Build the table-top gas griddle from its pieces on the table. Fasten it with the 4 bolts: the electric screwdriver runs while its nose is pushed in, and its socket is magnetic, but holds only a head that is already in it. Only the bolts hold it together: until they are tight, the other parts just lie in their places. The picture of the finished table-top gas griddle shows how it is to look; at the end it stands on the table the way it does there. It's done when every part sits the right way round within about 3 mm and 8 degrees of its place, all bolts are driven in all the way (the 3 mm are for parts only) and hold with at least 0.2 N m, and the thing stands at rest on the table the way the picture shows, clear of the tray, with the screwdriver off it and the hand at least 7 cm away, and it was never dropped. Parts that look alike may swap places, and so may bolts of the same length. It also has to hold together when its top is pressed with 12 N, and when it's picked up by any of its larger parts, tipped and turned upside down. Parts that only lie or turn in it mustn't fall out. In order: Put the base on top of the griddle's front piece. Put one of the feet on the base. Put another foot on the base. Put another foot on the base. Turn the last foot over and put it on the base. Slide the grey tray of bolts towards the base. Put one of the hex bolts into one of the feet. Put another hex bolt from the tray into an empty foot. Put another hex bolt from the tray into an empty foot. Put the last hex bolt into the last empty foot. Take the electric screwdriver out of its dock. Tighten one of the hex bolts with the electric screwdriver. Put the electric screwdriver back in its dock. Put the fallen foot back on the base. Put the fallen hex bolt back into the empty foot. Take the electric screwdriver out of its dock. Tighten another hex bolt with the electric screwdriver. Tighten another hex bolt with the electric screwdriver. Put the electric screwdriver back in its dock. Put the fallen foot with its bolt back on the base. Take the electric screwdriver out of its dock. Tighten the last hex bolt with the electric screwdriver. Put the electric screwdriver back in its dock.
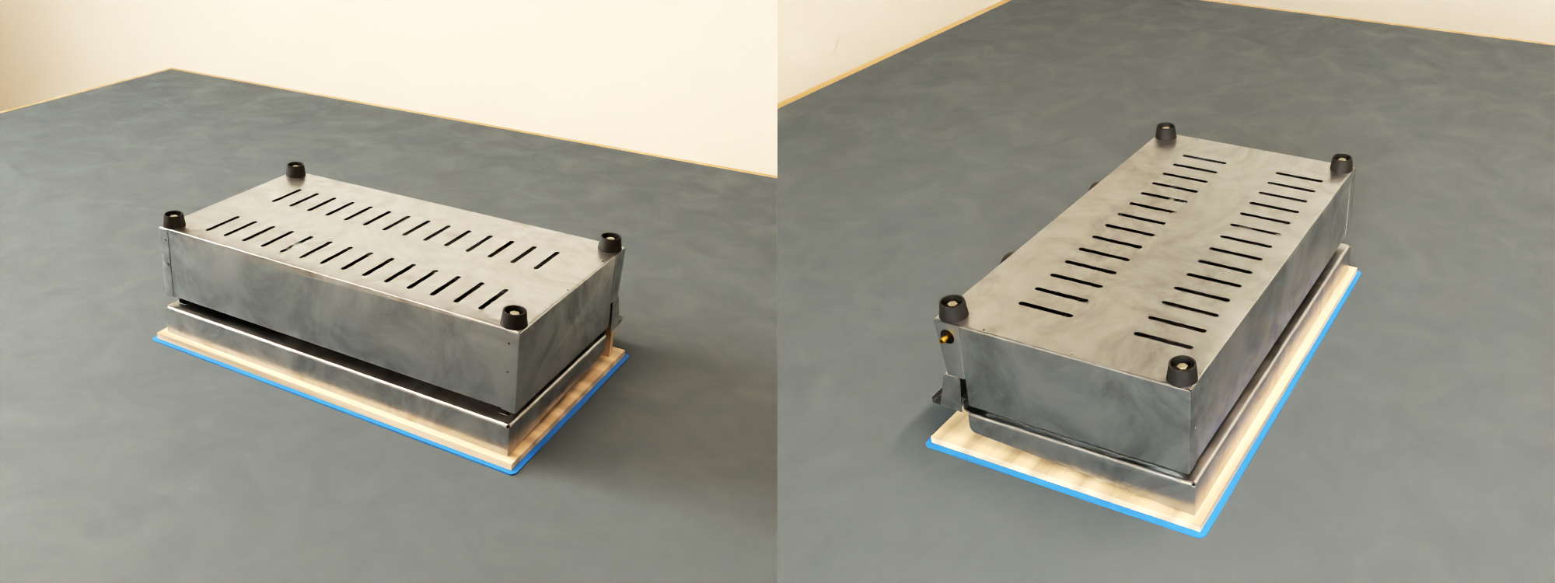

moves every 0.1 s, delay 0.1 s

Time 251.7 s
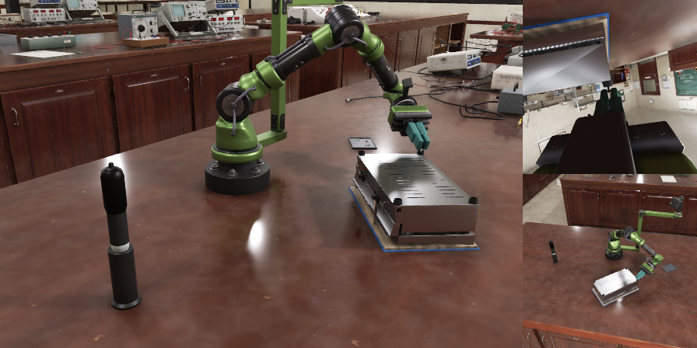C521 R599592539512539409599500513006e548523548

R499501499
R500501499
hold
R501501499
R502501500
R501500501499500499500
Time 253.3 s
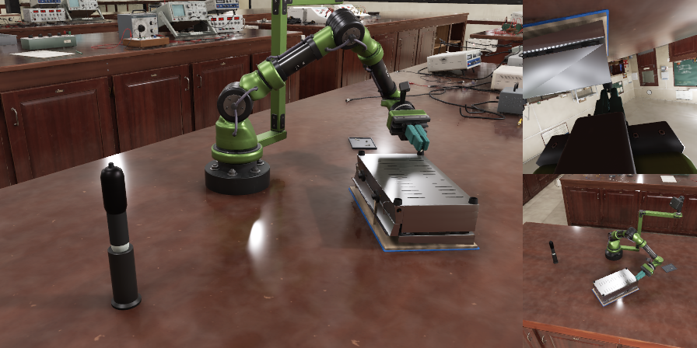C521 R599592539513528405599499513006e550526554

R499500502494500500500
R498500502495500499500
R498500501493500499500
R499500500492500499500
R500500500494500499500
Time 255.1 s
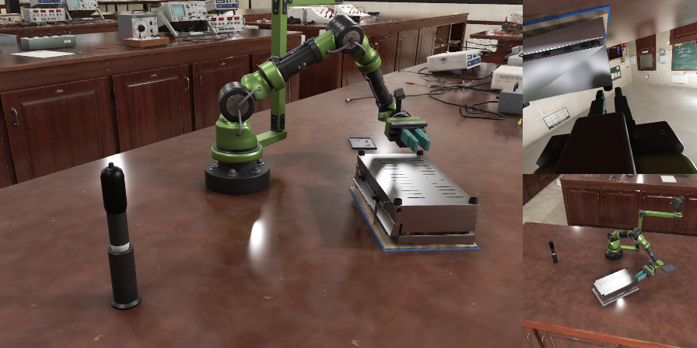C521 R599593540513512402599500513010e551528562

R502495500501500501500
R504491500503500501500
R511490500507500501500
R519492501512500501500
R524493500515500502500
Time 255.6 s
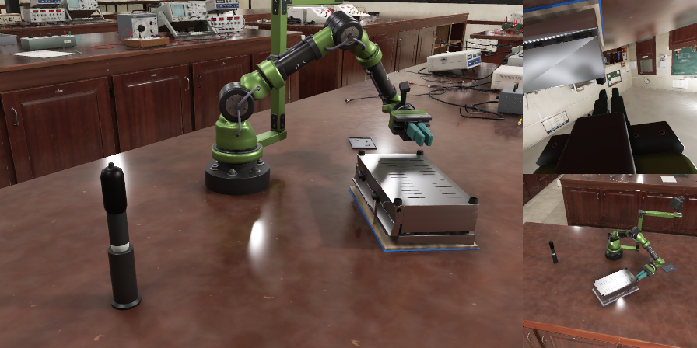C521 R603589540513523403599500513010e549526559

R524494500515500502500
R518496500511500501500
R510499500507500500500
R504500500
hold
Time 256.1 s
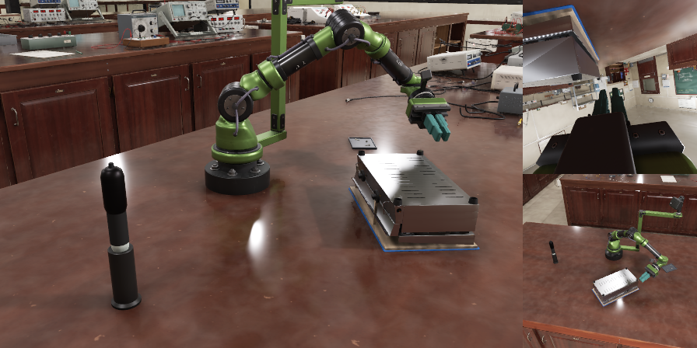C521 R611587540512539409599500512010e549525555

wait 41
R500500500500500500504
R500500502501500500500
R500501504502500501500
R501504515505501501500
R503508529509502501500e506509507
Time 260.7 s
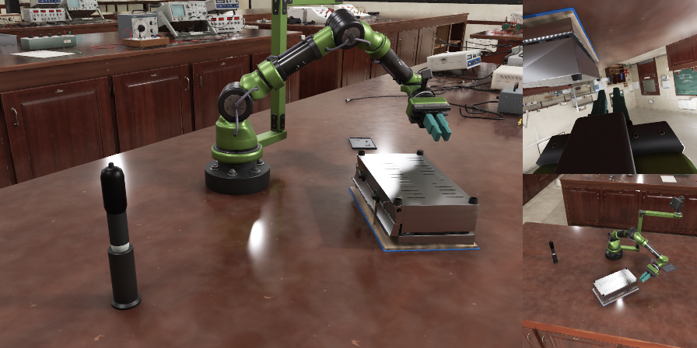C521 R611587542511541410599500512014e550525555

R503510542513503501500
R503512549516503501500
R502513554517503501500
R500513555517504501503
R498513556517504501500e506518518
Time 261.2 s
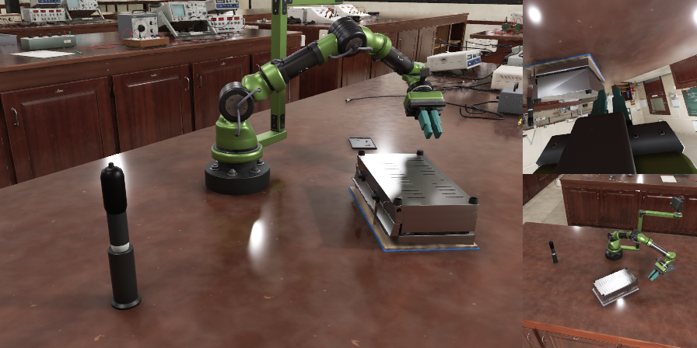C521 R612593566505563423600500507014e553533564

R496513556518503501500
R493512555518503501500
R491511556517504500494
R489511555517504499500
R487511555517503499500
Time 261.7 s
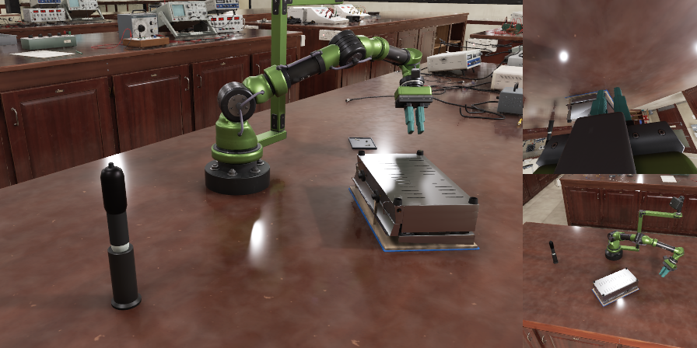C521 R609600596500584447600500500017e554540573

R484510554517503499504e502510507
R481510554517504500500
R480510553517504499500
R478510552517503498500
R476510550517503498500e504510497
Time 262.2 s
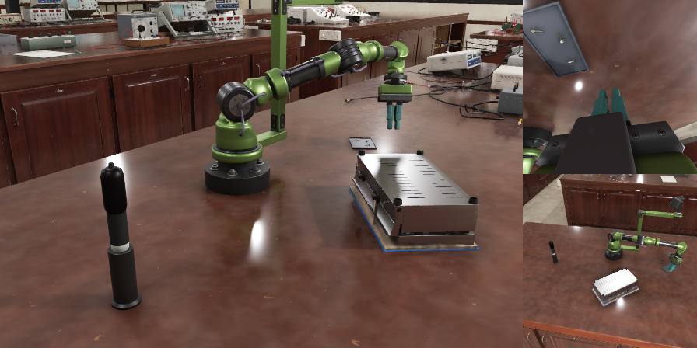C521 R599605625498597475600500493011e555545576

R475510549516503499500
R478511541514503499500
R482513531511502499500
R489512518507501499500
R495509508
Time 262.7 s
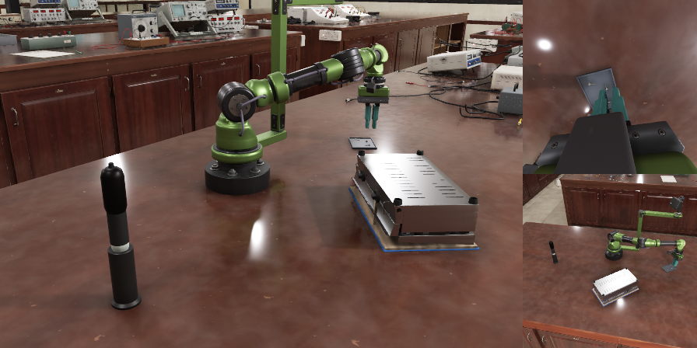C521 R587611646500600499599500488011e556550576

R500505502
hold
hold
hold
hold
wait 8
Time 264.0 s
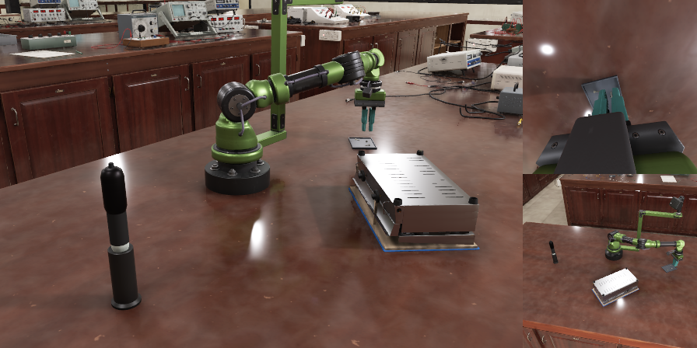C521 R587613647500600500599500488011e557551576

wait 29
R500501499
R499502497
R499506490500499500500
R499510484500498500500e507505481
R498513482500497500500
R498514484500497500500
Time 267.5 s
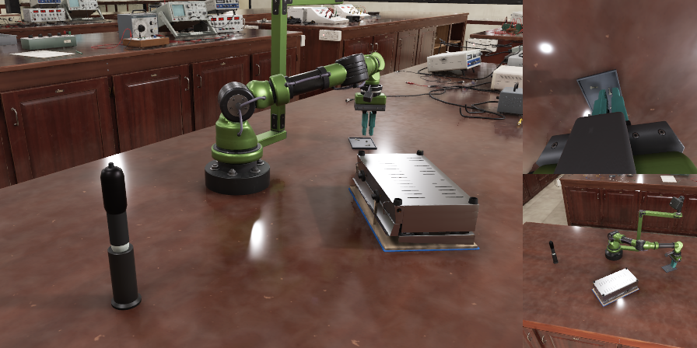C521 R587617641500600500600500491011e559552569

R499512489
R499510495
R500506498
R500504499
hold
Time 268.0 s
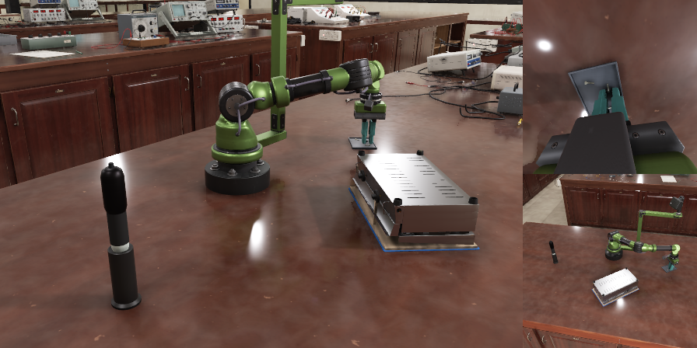C521 R586621638500600500600500492011e560554566

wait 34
R500500500500500500489
hold
hold
hold
hold
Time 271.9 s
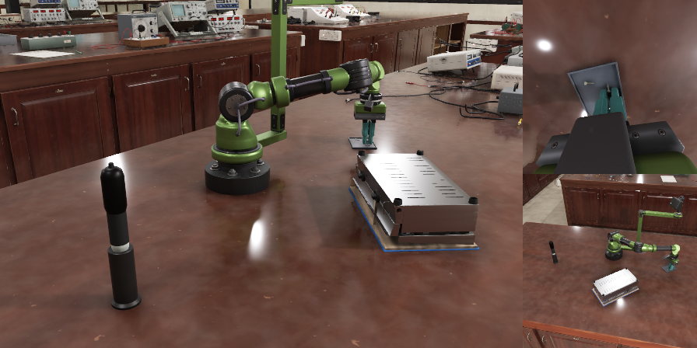C521 R586621638500600500600500492006e560554566

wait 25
R500499500
R501495499
R504489496
R510485489498500500500
R520485479495501501500e499492497
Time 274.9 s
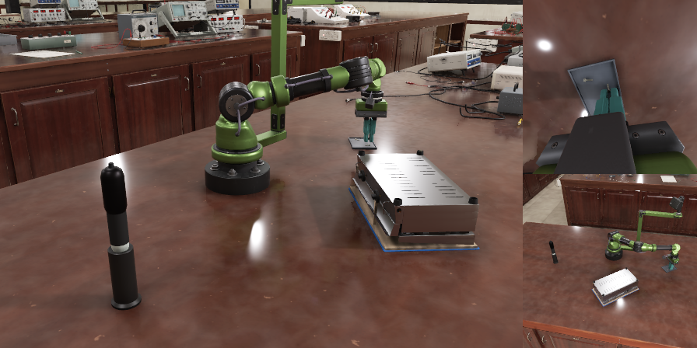C521 R588617636500600499600500492006e559551565

R528488469493503501500
R532490461492503501500
R532491457492503501500
R531492454492503501500
R530493453491502501500e500498495
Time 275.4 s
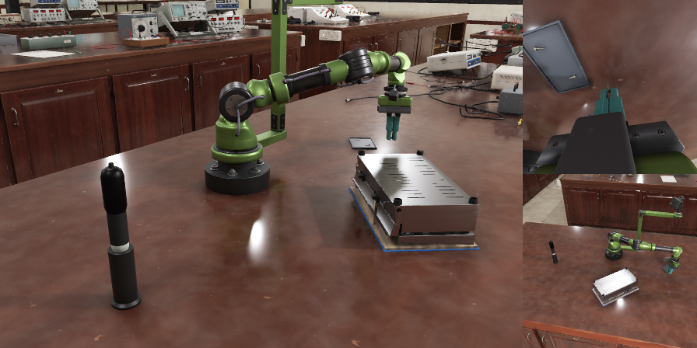C521 R604612616498599486599501487006e559547563

R529492453491502501500
R526492453492503501500
R524491452492503501500
R522491450491503501500
R520491449491502501500
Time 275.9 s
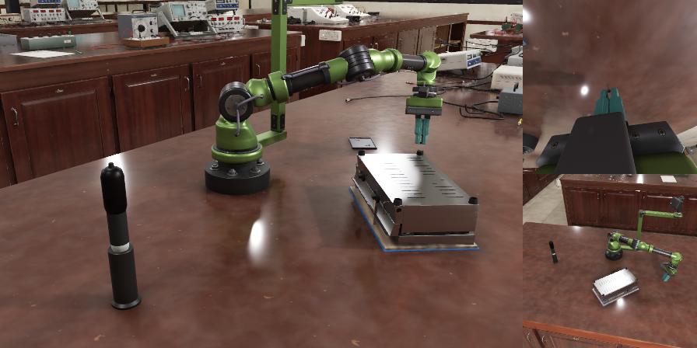C521 R618608590494596471598501482006e559546561

R517491448492502501500
R515491447492503501500e502504491
R513491447492503502500
R511492447492503502500
R509491447492503502500
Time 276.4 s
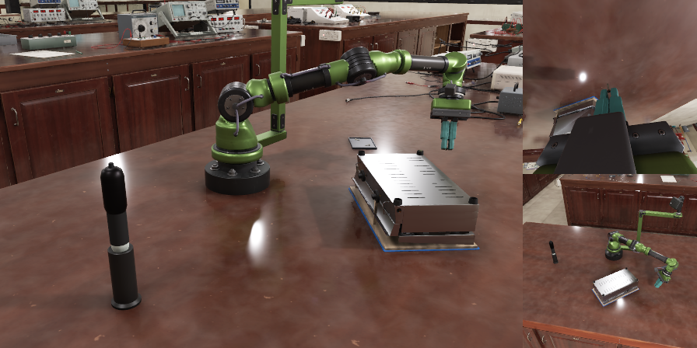C521 R626603562490590458597500477006e560548557

R508491446492502502500
R506491446492502502500
R504491445492502502500
R501491445492503502500
R499491445492503502500
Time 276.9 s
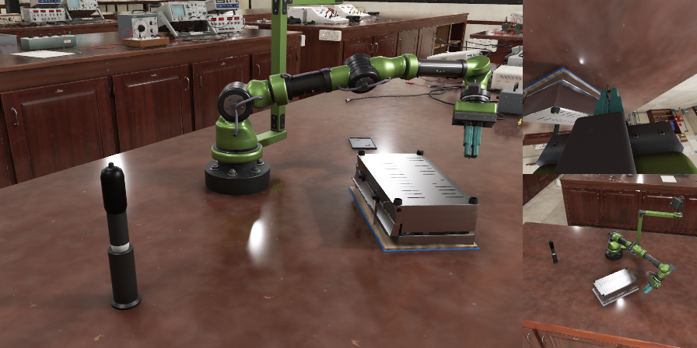C521 R629598533484583446596501473006e561552552

R497491446492502502500
R495491446492502502500
R493491446493503502500
R491491446493503502500
R488491446493502502500
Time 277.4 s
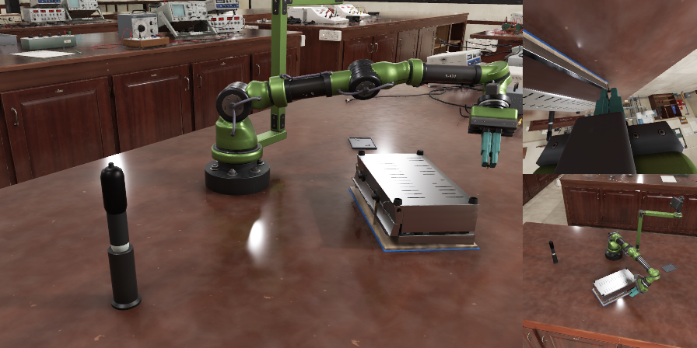C521 R626593504478574437595500468006e560553543

R486491447492502502500e493491471
R484491448493503503500
R483492449493503503500
R482491450493502502500
R480491452493502502500
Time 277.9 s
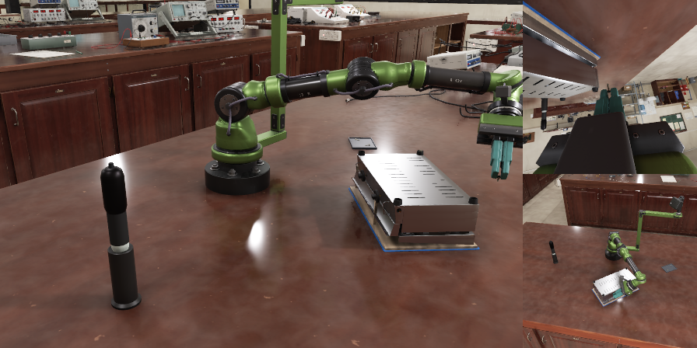C521 R617589476472564428593500464006e556549529

R481493458494502503500
R485500468495502502500
R490505480497501501500
R495506491
R499504498
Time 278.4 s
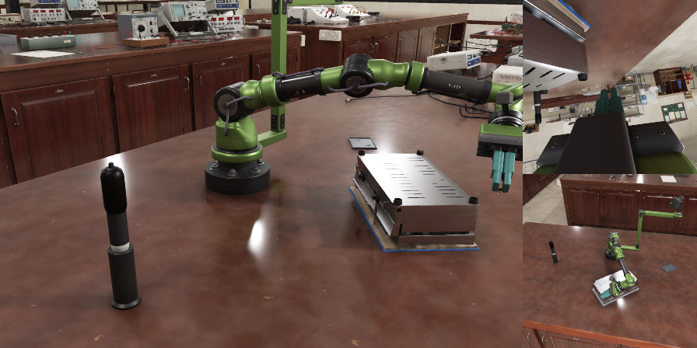C521 R610589461469558425592500462006e553547521

hold
hold
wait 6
Re499501497
R498500501
R493500503
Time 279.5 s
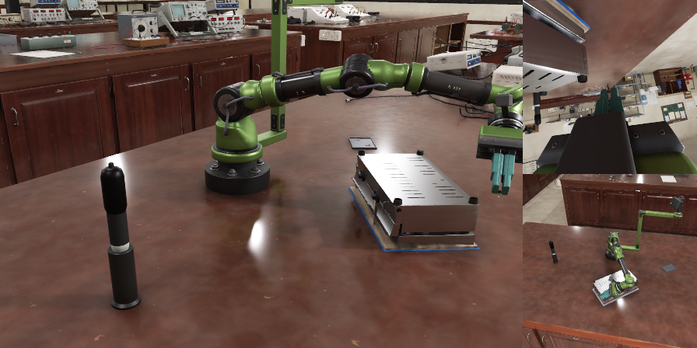C521 R610589461469558425592500462006e553547520

R487500506
R482502507
R481503508
R485505507
R491507505
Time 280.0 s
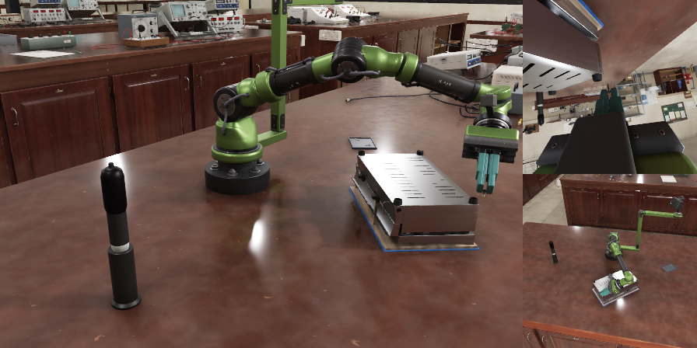C521 R603590464469558424592500462006e546536516

R496506502
R499504500
R500503500
R500503501
hold
